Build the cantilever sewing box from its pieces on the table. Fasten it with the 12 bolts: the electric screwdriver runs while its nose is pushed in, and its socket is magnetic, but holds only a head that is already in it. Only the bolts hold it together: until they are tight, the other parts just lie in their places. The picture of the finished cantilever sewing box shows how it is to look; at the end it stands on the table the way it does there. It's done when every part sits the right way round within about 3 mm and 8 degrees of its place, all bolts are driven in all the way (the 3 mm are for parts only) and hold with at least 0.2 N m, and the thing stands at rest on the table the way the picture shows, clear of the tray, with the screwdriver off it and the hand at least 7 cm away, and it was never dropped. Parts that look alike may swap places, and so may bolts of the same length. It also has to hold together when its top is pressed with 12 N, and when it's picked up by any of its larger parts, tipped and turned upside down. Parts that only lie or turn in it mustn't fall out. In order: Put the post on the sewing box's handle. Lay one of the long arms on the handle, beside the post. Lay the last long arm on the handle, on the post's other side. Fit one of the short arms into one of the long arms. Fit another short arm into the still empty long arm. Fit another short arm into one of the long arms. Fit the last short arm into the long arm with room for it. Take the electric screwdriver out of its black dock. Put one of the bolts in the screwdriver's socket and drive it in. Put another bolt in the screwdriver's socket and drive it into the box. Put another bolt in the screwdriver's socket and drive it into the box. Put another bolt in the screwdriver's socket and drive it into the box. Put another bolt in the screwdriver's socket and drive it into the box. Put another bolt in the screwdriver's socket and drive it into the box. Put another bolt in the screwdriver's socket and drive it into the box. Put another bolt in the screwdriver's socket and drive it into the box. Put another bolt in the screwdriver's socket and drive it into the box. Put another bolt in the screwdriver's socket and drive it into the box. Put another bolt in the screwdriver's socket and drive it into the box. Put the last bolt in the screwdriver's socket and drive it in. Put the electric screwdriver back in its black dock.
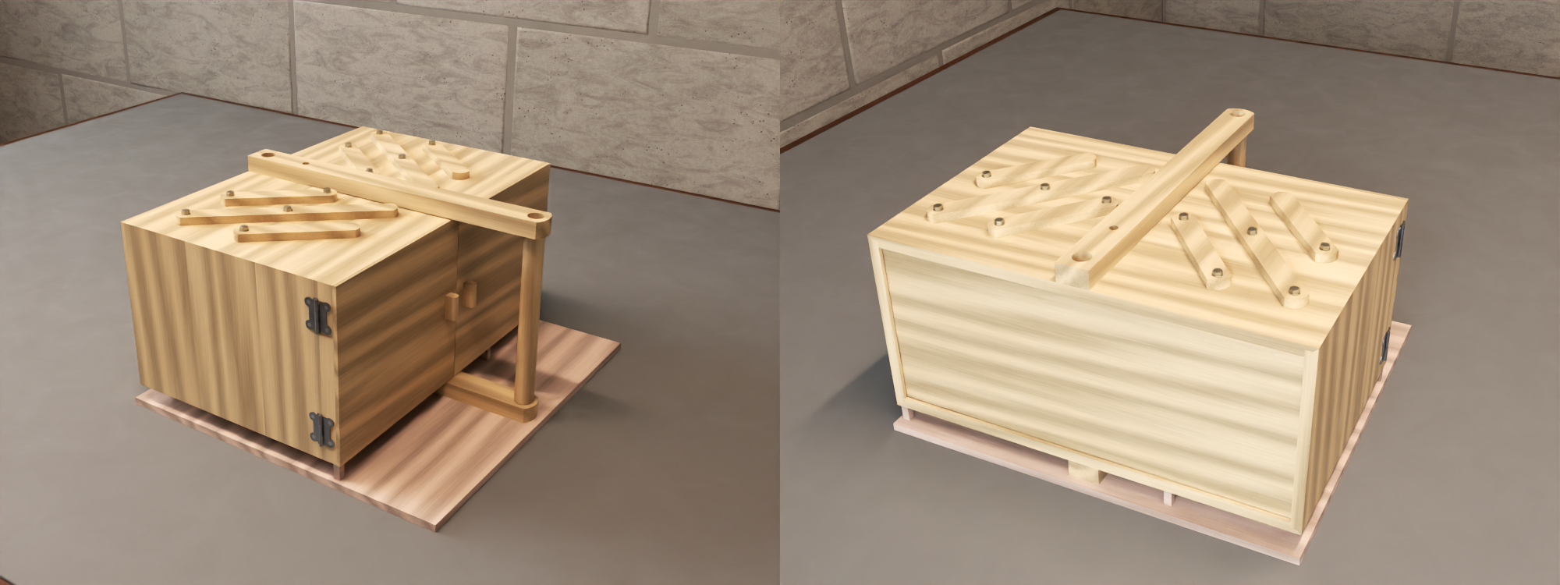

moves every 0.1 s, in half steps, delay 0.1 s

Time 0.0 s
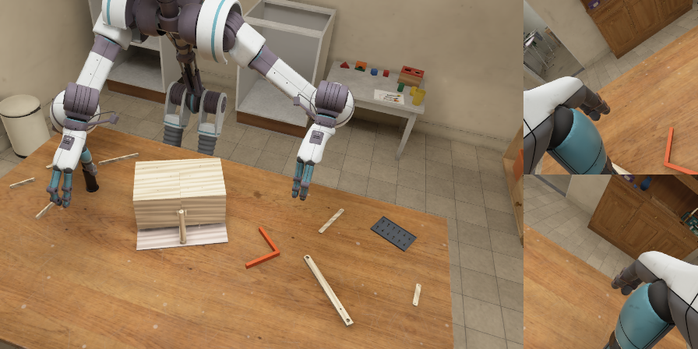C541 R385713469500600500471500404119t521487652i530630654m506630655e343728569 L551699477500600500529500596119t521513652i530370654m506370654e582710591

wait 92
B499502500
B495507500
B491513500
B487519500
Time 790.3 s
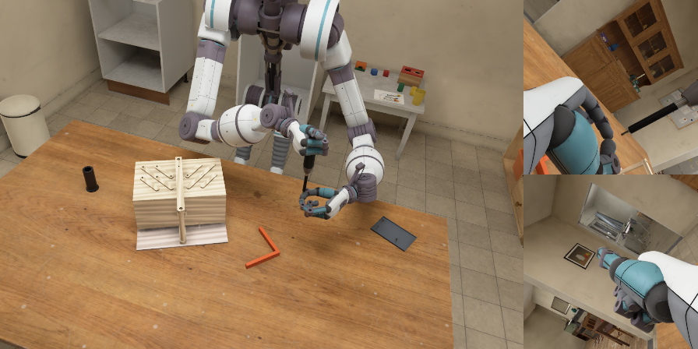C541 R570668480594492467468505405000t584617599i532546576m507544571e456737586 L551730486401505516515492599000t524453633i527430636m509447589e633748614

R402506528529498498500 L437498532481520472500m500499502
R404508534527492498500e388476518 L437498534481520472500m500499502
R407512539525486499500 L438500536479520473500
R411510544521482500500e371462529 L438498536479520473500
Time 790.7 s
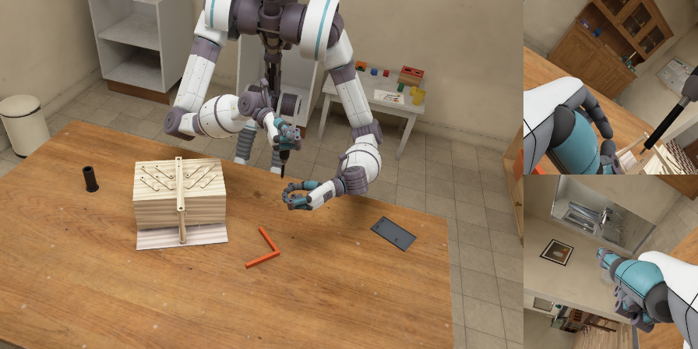C541 R551670486594495467469524408000t584617599i532546576m507544571e439735590 L538731493407527527528501596000t524454633i527430636m509446592e637744607

R413510550516480499500e368456540 L437500534481520472500
R414510554510478499500 L437498534481520472500
R417512557506474498500e365444558 L439498533481520472500
R418512561501474498500e364434567 L437498534479520473500
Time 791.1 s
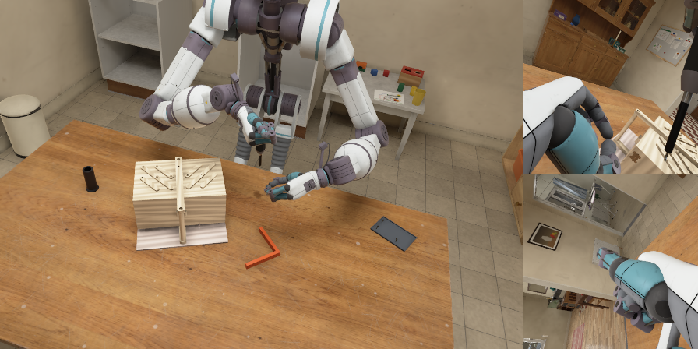C541 R533673496597496478481535408000t584617599i532546576m507544571e414728599 L526731501419548534542508590000t524454633i527429636m509446593e639741599

R416510561499474496500 L437498534479520473500
R417508565494472495500 L437498534481520472500
R421510564491474497500e399434581 L438500536481520472500
R424510565486476496500e437474588 L436500536481522472500
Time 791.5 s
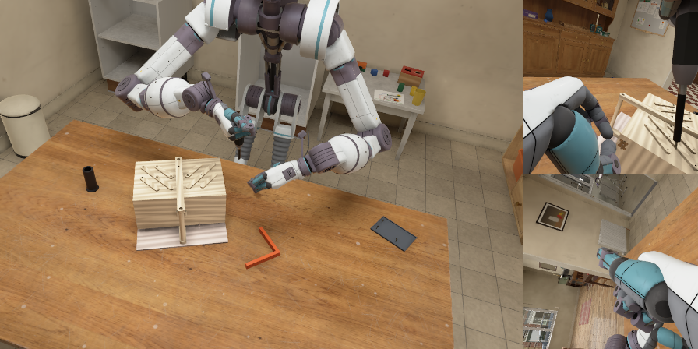C541 R517675510600493495498535406000t584618599i532546576m507544571e389715613 L513732508435567536556510582000t524454633i527429636m509446593e638738588

R427508568482476497500 L436500538482522474500
R427508570480476496500 L436500536482520474500
R429508570478478496500 L436500536479520473500
R432512571476480497500 L434500537479520473500
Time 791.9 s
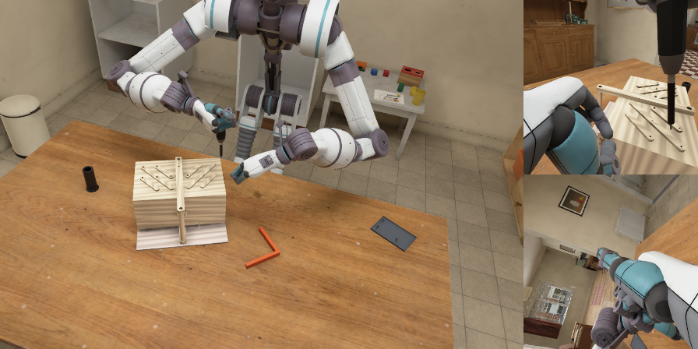C541 R502677525599490512514524404000t584618599i532546576m507544571e380713632 L501733515455583534570509571000t524454633i527429636m509446593e631736575

R434510571474482497500 L432500538481520472500
R440514564474484497500 L438502536482518476500
R449520558477486499500 L446502529485516479500
R463524543483488499500 L461502522489512485500
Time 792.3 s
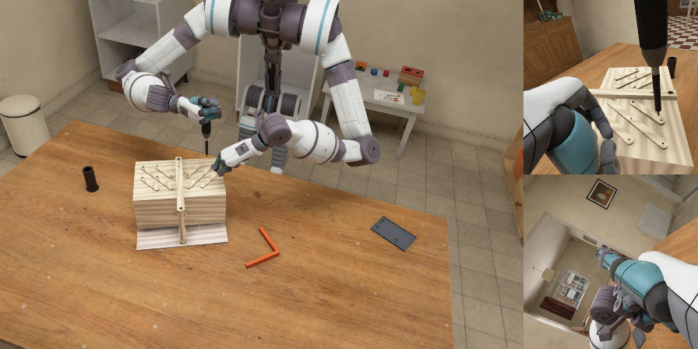C541 R489679540597492524525507403000t584618599i532546576m507544571e382720650 L488734523476593527580504560000t524454633i527429636m509446593e618734563

R477524528489492499500 L475500514492508488500
R491520513494494500500 L488500508
R499514504 L496500501
R502508499 L500500500
